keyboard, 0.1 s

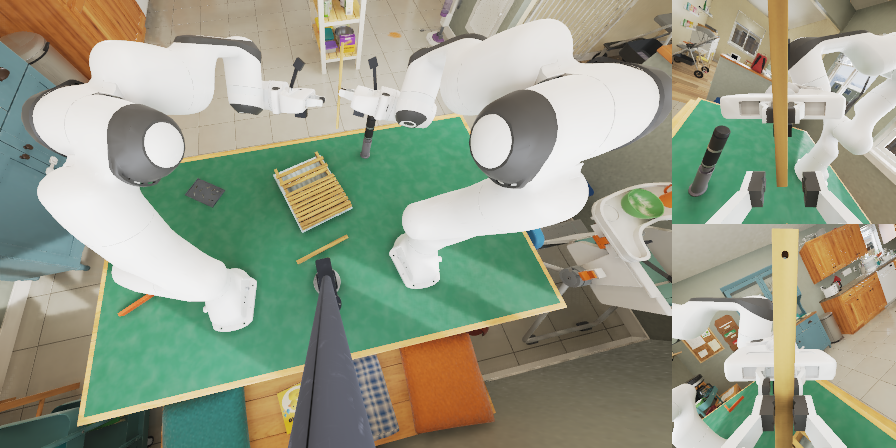R 24 505 638, -97 -12 23, 14 50 85, 14. L -51 530 630, 99 0 -14, -12 -50 -86, 30. Camera 887, 0 93 36, 100 0 0

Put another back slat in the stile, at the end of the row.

R> a1 x14
